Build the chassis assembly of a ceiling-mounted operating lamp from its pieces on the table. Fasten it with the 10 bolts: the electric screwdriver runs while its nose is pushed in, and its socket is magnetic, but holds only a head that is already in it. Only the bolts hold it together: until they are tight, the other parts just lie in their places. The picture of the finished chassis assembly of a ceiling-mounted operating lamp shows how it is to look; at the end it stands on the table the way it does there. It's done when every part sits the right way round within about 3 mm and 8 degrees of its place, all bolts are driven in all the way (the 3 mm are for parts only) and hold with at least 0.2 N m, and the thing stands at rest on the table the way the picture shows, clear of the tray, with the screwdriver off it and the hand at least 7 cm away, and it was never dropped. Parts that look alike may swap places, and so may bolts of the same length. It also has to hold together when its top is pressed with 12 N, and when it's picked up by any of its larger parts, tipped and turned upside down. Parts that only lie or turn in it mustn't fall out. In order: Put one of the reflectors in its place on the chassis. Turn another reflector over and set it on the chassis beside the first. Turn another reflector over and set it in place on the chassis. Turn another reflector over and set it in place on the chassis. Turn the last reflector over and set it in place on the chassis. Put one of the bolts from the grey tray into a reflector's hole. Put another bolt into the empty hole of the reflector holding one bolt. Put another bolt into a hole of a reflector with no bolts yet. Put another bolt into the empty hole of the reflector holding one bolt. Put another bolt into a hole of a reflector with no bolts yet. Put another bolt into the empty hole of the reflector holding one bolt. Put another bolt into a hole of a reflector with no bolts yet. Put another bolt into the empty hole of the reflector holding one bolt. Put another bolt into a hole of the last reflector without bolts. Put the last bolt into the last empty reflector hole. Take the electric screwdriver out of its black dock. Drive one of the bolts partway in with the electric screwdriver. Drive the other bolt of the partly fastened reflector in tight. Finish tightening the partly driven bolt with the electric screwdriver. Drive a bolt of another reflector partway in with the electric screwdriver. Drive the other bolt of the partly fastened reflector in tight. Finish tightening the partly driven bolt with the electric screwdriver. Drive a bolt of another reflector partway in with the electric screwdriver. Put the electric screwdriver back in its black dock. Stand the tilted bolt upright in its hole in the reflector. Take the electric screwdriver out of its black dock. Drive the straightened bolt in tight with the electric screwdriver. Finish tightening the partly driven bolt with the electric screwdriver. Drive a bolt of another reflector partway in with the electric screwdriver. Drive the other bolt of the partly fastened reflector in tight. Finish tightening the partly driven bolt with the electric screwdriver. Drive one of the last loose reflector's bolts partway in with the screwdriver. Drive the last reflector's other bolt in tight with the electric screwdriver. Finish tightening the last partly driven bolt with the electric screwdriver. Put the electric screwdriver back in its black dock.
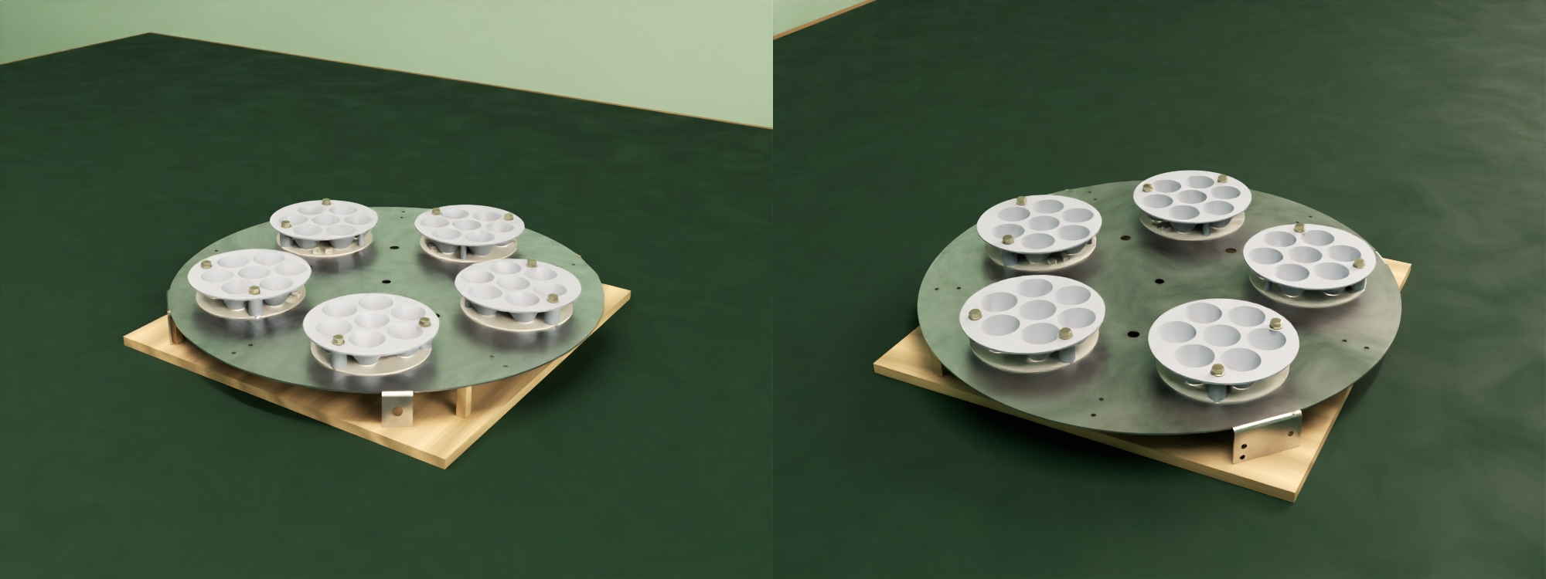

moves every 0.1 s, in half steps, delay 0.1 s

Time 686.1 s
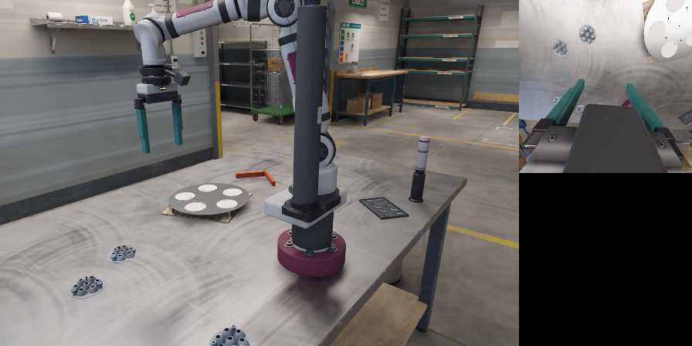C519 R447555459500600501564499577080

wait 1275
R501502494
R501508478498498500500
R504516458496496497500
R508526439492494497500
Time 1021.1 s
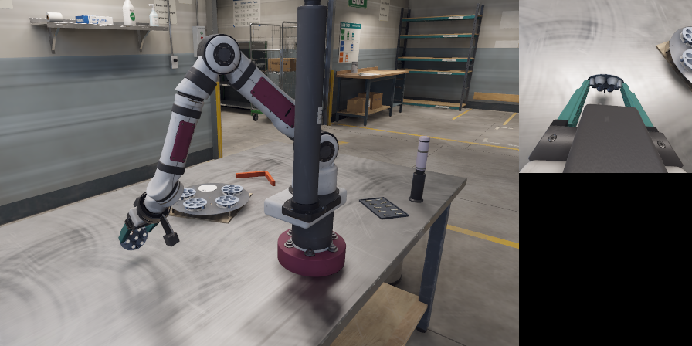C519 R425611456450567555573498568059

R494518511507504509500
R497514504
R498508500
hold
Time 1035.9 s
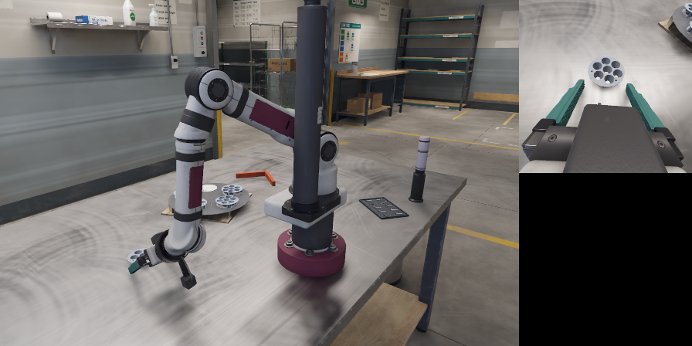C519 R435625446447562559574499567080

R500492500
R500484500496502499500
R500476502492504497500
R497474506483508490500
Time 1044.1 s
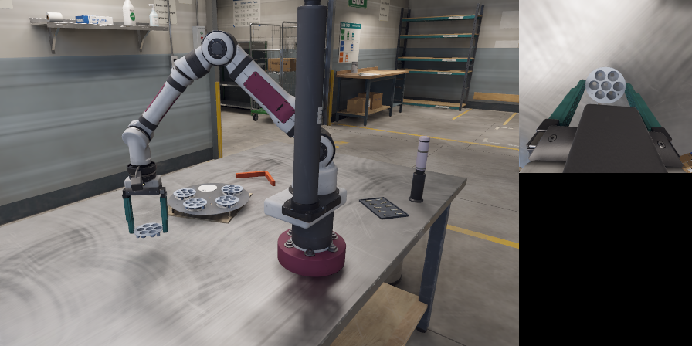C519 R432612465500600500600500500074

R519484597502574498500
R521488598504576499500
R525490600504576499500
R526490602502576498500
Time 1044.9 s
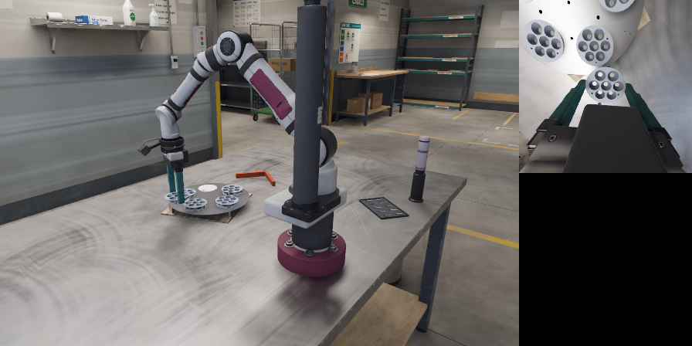C519 R441606507502600500543499410074

R526500604504576499500
R530502605504576499500
R530506603504576499500
R526508602504574499500
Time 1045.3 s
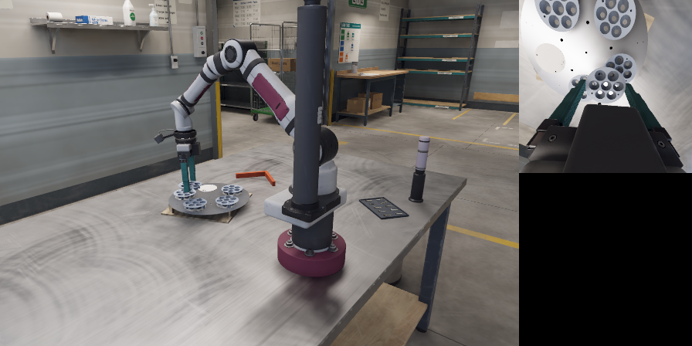C519 R447606529503600499489499401074

R527510601504574499500
R527512597504572499500
R525518584504564499500
R519526567504550499500
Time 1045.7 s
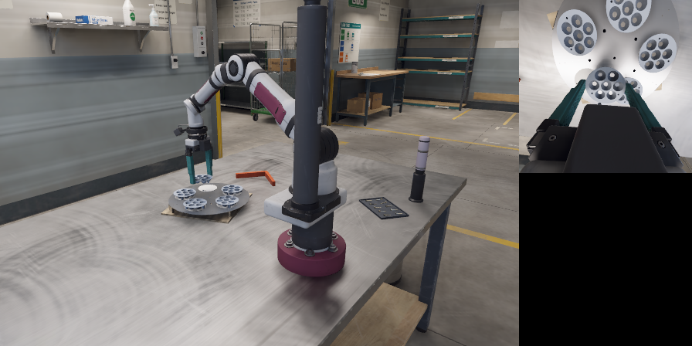C519 R453608550503600499439501421074

R512532546504534499500
R506534527504520501500
R502528512
R501518504
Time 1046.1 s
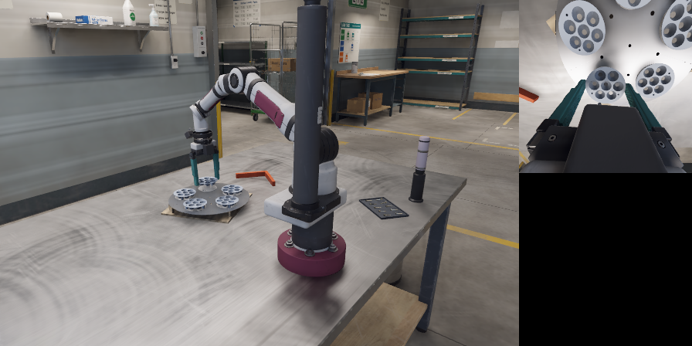C519 R455615558504600500423503436074

hold
R500502500
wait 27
R500504500500502500500
R498506502
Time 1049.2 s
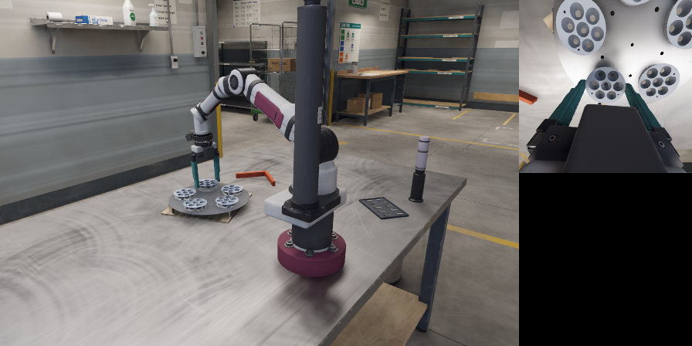C519 R455616558503600500423503436074

R498508502
R500508500
hold
hold
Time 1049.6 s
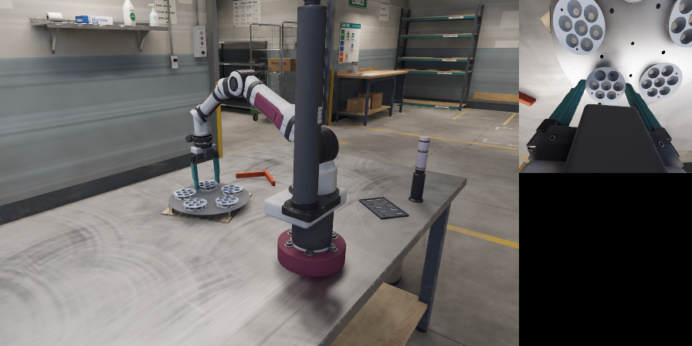C519 R455618558503600500423503437074

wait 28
R500502500
R500504500500500500514
hold
hold
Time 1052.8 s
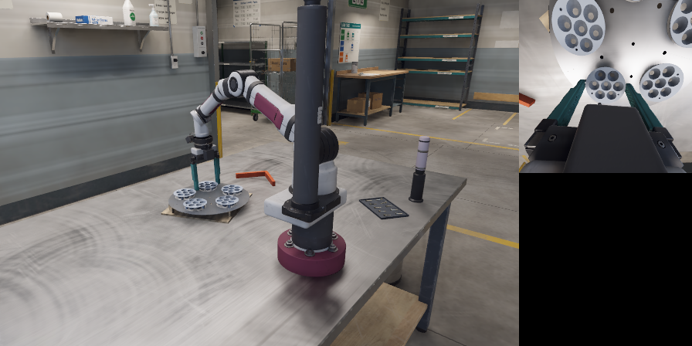C519 R455618558503600500423503437080

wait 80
R500498500
R500494500
R500488500
R502480500
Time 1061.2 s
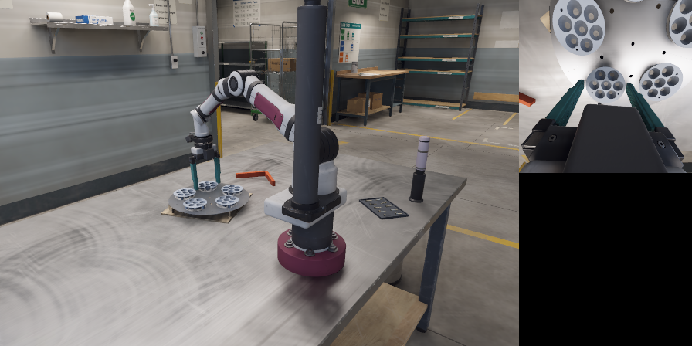C519 R455618558503600500423503437080

R512474502502498498500
R526470504504494499494
R550472505506490497500
R576478506509486495483
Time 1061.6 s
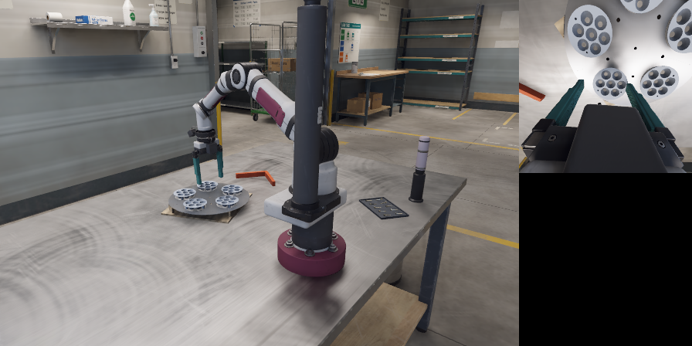C519 R459612559504600503425505435080

R592484506509482493500
R600490504509480491489
R607492500510478487500
R609494499510478485489
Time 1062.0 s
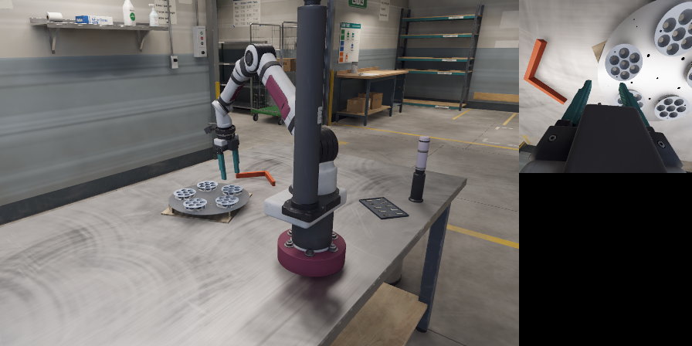C519 R479609560507599511434513426052

R607498496508480485500
R605500496508480483489
R606502494507480481500
R606502490505482478489
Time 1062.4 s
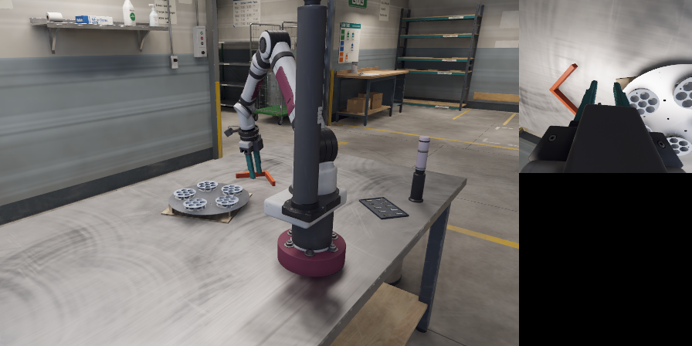C519 R502608560514597520449524418030

R607502486503482476500
R605502484501482476494
R605502482499482476500
R608502480498482473500
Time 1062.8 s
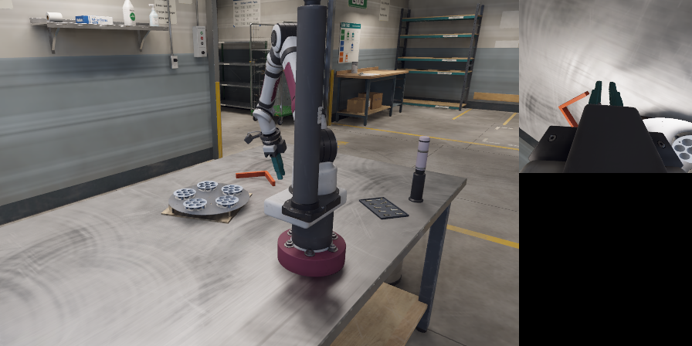C519 R524609557526593525465533412013

R608504476496482473500
R609504472494484473500
R607506470490486470500
R605508472488486470500
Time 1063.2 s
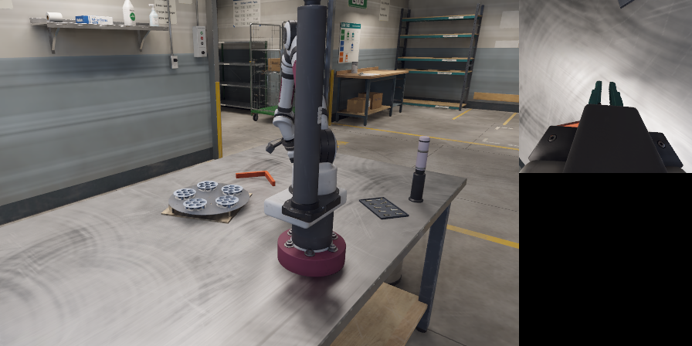C519 R547610552539589526483534408013

R605508472486486470500
R603508470484486472500
R602508465482486471500
R602512461478488471500
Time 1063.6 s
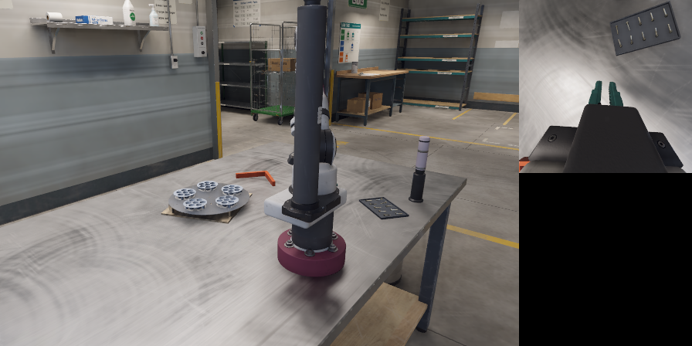C519 R569612546553582522499526403013

R598516461475488472500
R592520462475490474500
R577526466479492479500
R556530473482494483500
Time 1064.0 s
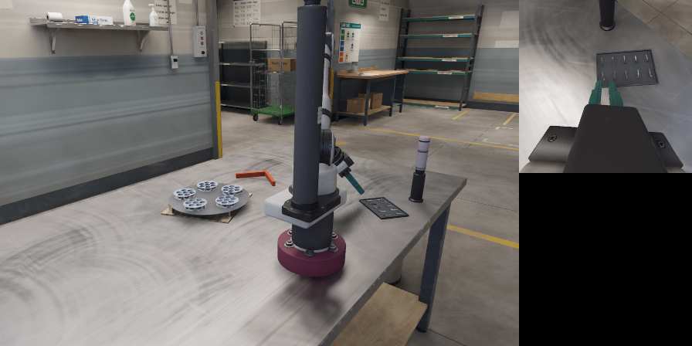C519 R590616537565575513511508401013

R536530485489496488500
R519526493495498493500
R506518497
hold
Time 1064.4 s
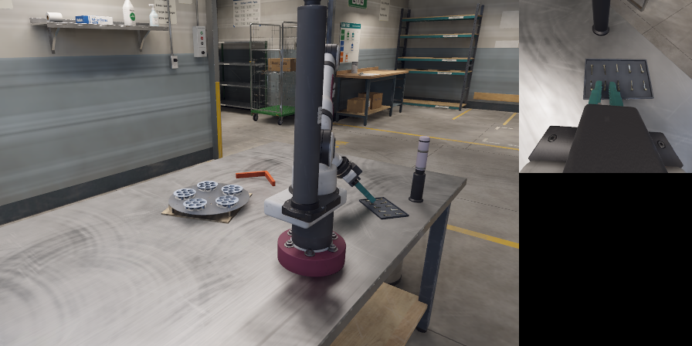C519 R596622534570571510514500401013

hold
hold
R502500500
hold
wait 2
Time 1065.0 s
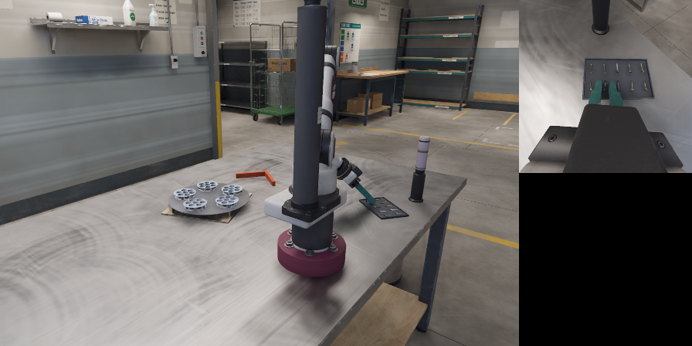C519 R597622534570571510514500401013

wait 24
R500502500
R500506502
R500510502
R500510500
R500508500
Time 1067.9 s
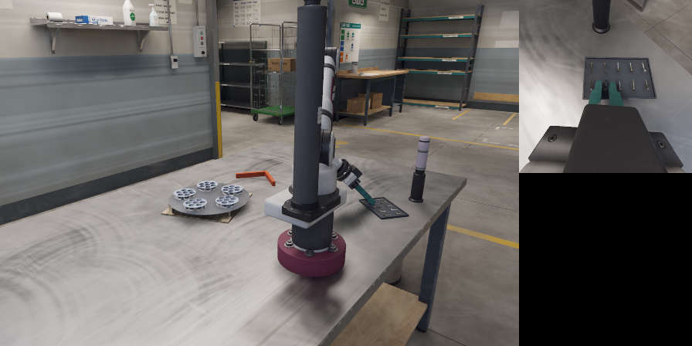C519 R597624535570571510514500401013

R500504500500500500493
R500502500
hold
hold
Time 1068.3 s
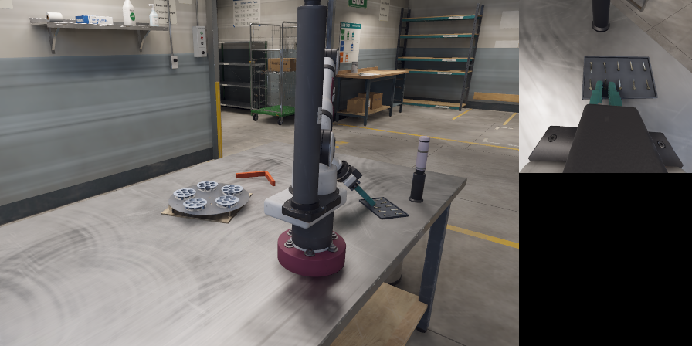C519 R597624534570571510514500401007

hold
hold
R500502500500500500497
hold
hold
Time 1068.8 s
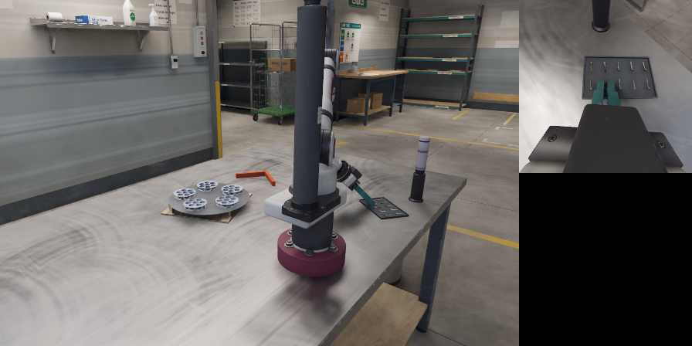C519 R597624535570570510514500401006

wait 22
R500500500
R500496500
R500490500
R494476503
R487462506503498505500
R474450513507496507500
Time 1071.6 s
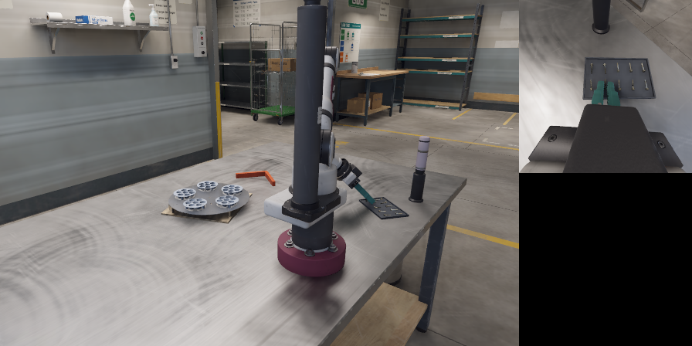C519 R596622535570571510514500401006

R461444519511494512500
R444446529514492518500
R429450535515490522500
R416454537517488524500
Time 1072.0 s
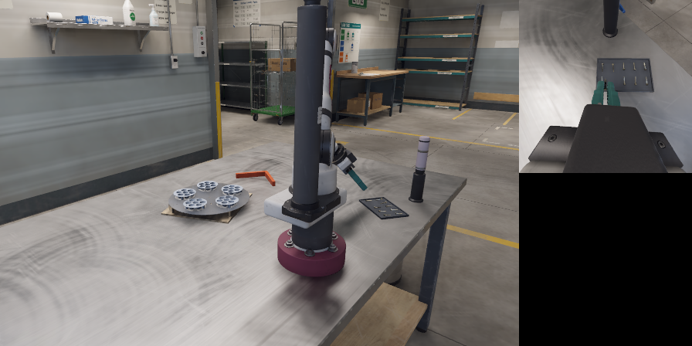C519 R587610539563575518518509402006

R408458538517486526500
R402464537514488530500
R400470539512488532500
R398474537512488532500
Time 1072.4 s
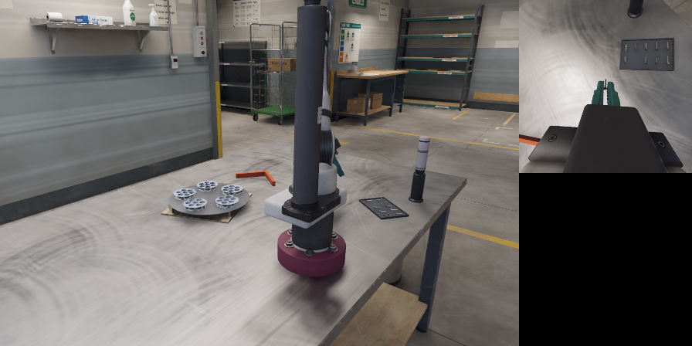C519 R568601546546583532523524406006

R397476532510488532500
R397478530506488531500
R399482527504488531500
R406486522502490531500
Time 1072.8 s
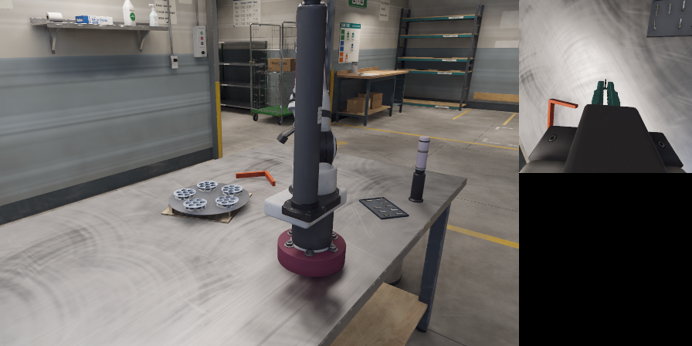C519 R546595553524588540524535409006

R411488518500490528500
R411492514498490528500
R406492511496490528500
R400494509494490529500
